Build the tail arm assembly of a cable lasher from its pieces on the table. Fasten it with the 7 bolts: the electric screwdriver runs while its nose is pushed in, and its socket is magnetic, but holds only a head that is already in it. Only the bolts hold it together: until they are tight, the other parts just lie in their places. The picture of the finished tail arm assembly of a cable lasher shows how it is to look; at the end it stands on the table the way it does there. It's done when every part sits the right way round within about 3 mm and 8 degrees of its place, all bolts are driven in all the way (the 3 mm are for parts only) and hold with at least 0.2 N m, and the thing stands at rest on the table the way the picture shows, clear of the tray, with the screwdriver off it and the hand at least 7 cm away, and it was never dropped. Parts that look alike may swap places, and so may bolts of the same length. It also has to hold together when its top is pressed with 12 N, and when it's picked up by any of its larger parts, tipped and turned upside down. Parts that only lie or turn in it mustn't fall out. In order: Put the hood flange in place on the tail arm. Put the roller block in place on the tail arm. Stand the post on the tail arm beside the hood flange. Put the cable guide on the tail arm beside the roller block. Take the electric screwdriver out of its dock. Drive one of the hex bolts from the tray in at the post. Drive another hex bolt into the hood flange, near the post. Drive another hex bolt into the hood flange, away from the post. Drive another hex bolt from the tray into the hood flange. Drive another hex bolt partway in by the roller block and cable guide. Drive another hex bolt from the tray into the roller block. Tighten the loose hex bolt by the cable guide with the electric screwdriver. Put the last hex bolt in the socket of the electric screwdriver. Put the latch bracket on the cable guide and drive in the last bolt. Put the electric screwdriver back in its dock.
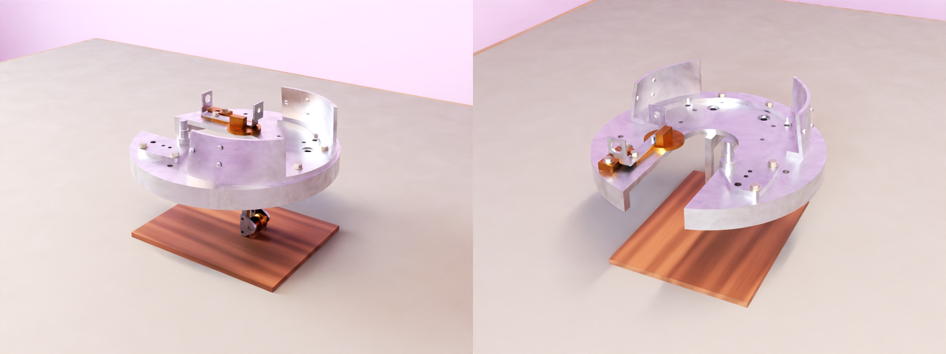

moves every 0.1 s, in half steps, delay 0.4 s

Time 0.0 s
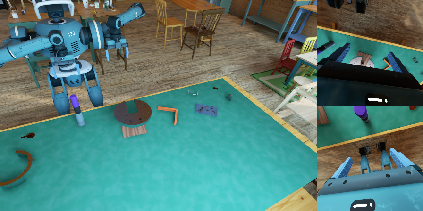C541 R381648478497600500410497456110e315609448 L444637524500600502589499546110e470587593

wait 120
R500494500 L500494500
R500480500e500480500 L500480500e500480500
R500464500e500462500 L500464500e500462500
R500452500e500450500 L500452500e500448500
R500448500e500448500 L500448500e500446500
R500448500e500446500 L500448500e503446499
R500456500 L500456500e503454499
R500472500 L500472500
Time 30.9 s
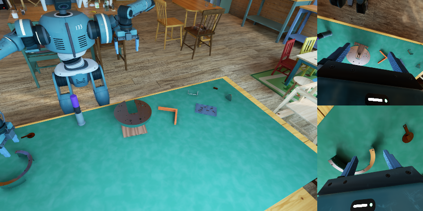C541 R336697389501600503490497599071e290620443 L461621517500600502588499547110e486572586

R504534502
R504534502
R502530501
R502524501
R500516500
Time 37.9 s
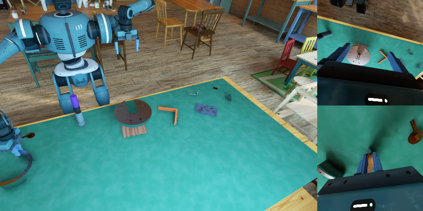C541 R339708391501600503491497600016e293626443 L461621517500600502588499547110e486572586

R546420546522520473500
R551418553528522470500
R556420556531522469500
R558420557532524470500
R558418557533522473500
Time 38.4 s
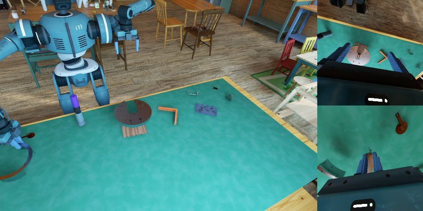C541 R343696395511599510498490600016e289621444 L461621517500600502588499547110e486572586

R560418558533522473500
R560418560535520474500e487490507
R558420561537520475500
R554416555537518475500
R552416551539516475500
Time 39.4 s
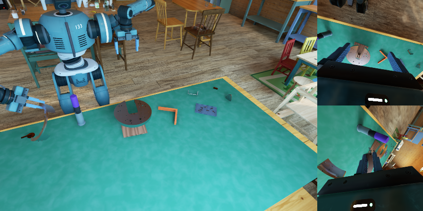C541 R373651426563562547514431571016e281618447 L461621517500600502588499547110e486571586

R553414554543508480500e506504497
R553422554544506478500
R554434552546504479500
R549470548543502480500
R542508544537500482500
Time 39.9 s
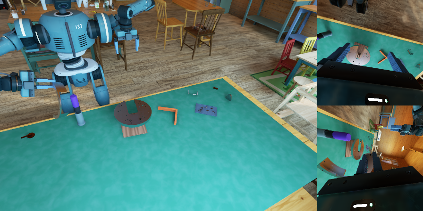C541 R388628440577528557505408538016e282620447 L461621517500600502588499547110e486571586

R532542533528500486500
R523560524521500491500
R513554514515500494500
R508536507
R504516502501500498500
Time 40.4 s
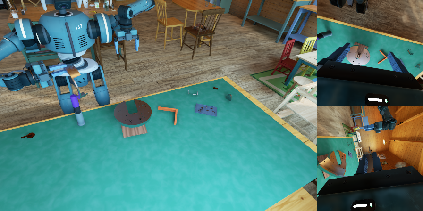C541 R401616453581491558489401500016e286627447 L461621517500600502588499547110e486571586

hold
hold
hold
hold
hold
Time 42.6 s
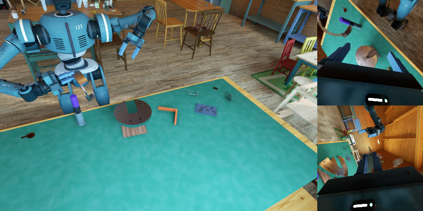C541 R404626457580481557484402489016e289636448 L461625509450582471543552574110e489591598

R500498500501500498500 L484504439499478552500e512564470
R500500500 L480504437502482551500e512560461
L475506434504484550500e512548454
L469510431508486548500e512544449
L467510432513488543500e510536444
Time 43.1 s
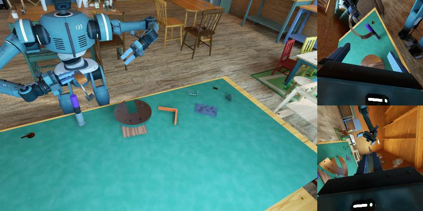C541 R404626457580480557484402489016e289636448 L459626495427549452495566575110e492607596

L463514434516492538500e508530440
L459516434517492535500e506522439
L457520438518494530500e504514438
L457522442521496525500e503508440
L455524448521496520500e502502442
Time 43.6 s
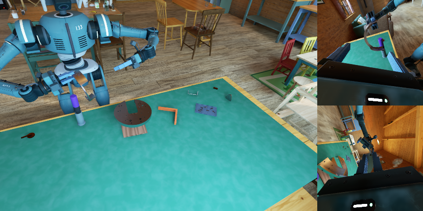C541 R404626457580480557483402489016e289637448 L452628477419519445459550577110e496621583

L457526454521496516500e501498444
L461526458519496511500e500494450
L466526463518496508500e498490453
L470524468517496507500
L473524474514498503500e498488462
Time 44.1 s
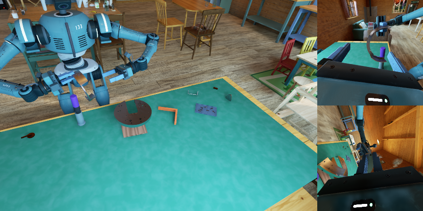C541 R404627457580480557483402489016e289636448 L440634461418509444447524581110e497625566

L479522480512498502500
L485516482511498501500e497486476
L489512487509498500500
L492508493
L497508496503498499500
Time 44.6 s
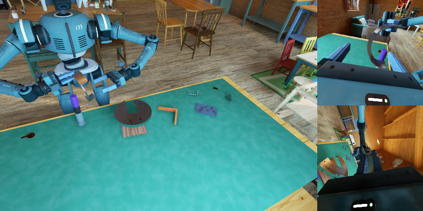C541 R404627457580480557484402489016e289637448 L432640452419513443444508582110e496623554

hold
hold
hold
hold
hold
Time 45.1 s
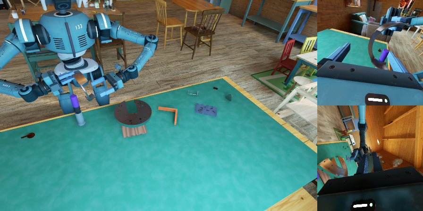C541 R404627457580480557483402489016e289636448 L430643449419515443442503582110e496621550

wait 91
L499500502500500500460
L494500499501498498460
L487500495499494497460
L476500489500488496460
L469504485501484494460
L471504482501488494460
L475506484502494496460
L479504484500496500464
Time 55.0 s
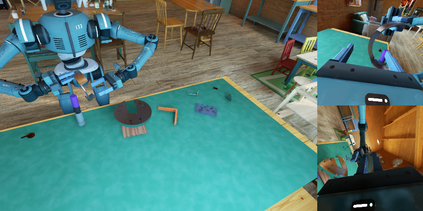C541 R404626457580480557483402489016e289636448 L429643449421516441441504581089e496621550

L481504485
L488504489500500500500
L493504492
hold
L498502499
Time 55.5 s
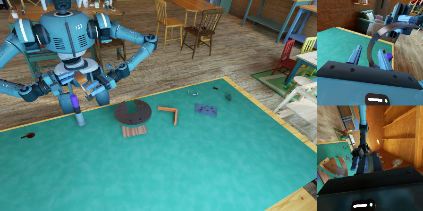C541 R404626457580480557483402489016e289636448 L421644445427519435434505575044e495619545

hold
hold
hold
hold
hold
hold
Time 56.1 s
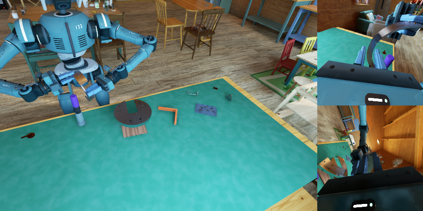C541 R404626457580480557483402489016e289636448 L420645443427519435434505575026e494620542

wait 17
L500500500500500500474
hold
hold
hold
hold
hold
hold
hold
hold
hold
hold
hold
hold
R499500502500500500515
R499500502500500500508
R500500500
hold
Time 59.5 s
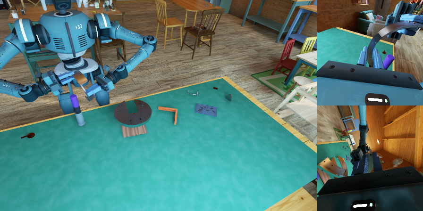C541 R404626457580480557483402489016e289636448 L420645443427519435434505575017e494620542

hold
hold
hold
R497500496
R492502493
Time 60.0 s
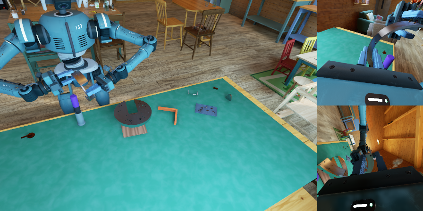C541 R404626457580480557484402489026e289636449 L420645443427519434434505575017e494620542

R483504489
R473506483
R462508474
R456510467
R460508469
R470506476
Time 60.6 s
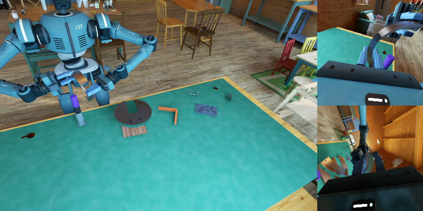C541 R403627455580480557483402489024e288636449 L420645443427519435434505575017e494620542

R483504486
hold
hold
hold
hold
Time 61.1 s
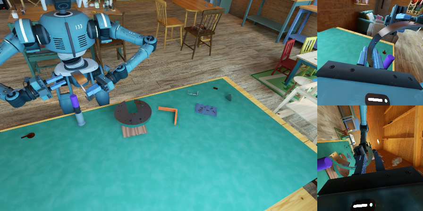C541 R393629448580480557484402489024e283635451 L420645443427519435434505575017e494620542

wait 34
R496502498498500504500 L503502499501500498500
R491506495493500508500 L511506497504500493500
R481512489489500517500 L523512495508502486500
R466520483479500530500 L541522493513504475500
R452528476471500541500 L559534489519504465500e493408476
R439536469463498551500e469440503 L574540486524504456500
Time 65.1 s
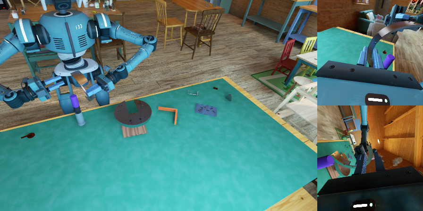C541 R392629447580482557485402490024e282634451 L420645443427520435434506575017e494620542

R434540466461498554500 L581542485526506453500e474406461
R431540464460500556500 L586542485528508454500
R429532463459500555500 L587530484527508455500
R426536464460500556500 L584532489528510454500e464462453
R425538461460500556500 L583532491529512455500e467486452
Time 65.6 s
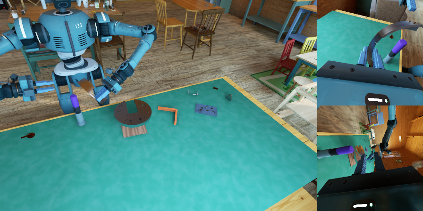C541 R380637441579523557518403514024e276622451 L433653440435550443440512579017e493602537

R425534461460500556500 L582532488529512455500e468504450
R423530462460500556500 L584532489530512457500e466518445
R421528461461500554500 L584530492530512457500e463528443
R424524460462498552500e500482500 L582530492531512460500e459538441
R432522463464498549500 L576530494529512464500
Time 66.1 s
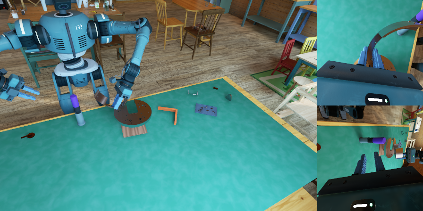C541 R361648431554575538561434545024e271613453 L455662436459585466453512588017e484589525

R447516471472500539500 L562526495524510472500
R465510481481500526500 L540518497517508482500
R481504489490500515500 L519510499509506491500e483524481
L506506501
L501504503501500498500
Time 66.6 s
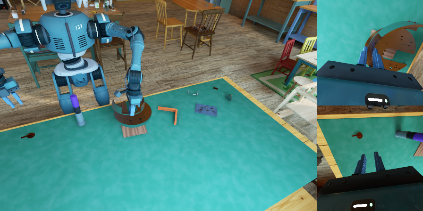C541 R342655421512599507579486559024e271608453 L476670434490599494466502594017e474596511

hold
hold
R500500500 L500498500
hold
hold
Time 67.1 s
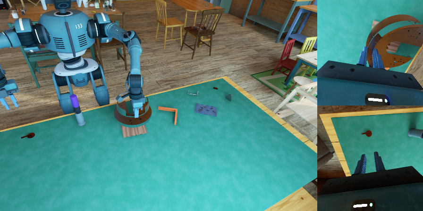C541 R338656419503600500580497559024e271607453 L480672434497600501469499595017e470601506

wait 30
L501504498
L502512496
L502526496
L503538495499498502500
L500542496
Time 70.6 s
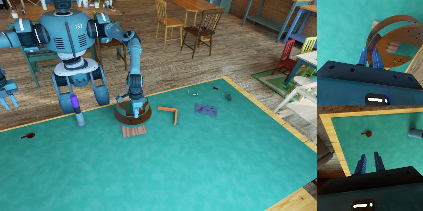C541 R338656419503600500580497559024e271607453 L480672433497600500469499595017e470601506

L499538497
L498528499
L499520502
L500510500
hold
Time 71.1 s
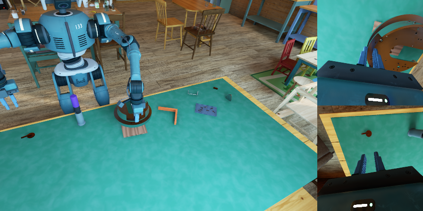C541 R338656419503600500580497559024e271607453 L480680432496600500468499595017e468607504

hold
hold
hold
hold
hold
hold
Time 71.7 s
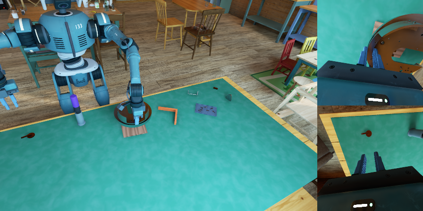C541 R338656419503600500580497559024e271607453 L480684432496600500468499595017e467610503

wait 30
L499500502
L499502502
L502504501
L502508501
L500508500
L498504499
L498504499
L498506499
hold
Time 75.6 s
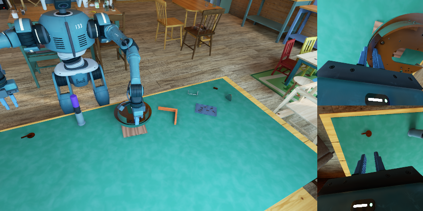C541 R338656419503600500580497559024e271607453 L480685432496600500468499595017e467611503

hold
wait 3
Le504512505
hold
hold
hold
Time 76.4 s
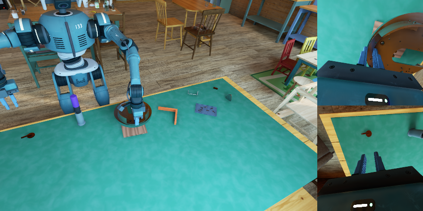C541 R338656419503600500580497559024e271607453 L480686432496600500468499595017e466611503

hold
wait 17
L498506499500500500515
L498506499500500500508
L500504500
hold
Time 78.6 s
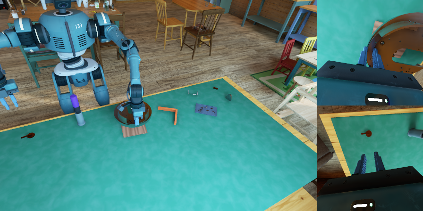C541 R338656419503600500580497559024e271607453 L480686432496600500468499595017e467612503

hold
L500496500
L500492500
L501480498
L501468498
L500458500
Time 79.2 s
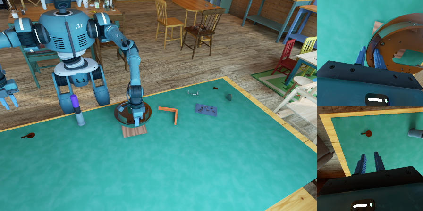C541 R338656419503600500580497559024e271607453 L480686432496600500468499595024e467613503

L499452502
L500458500
L501468498
L500484500
hold
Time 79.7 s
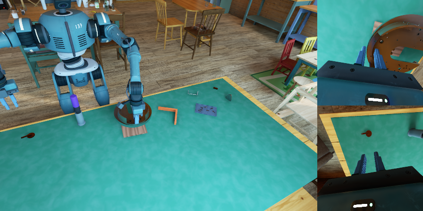C541 R338656419503600500580497559024e271607453 L480680432496600500468499595025e468609504

hold
hold
hold
hold
hold
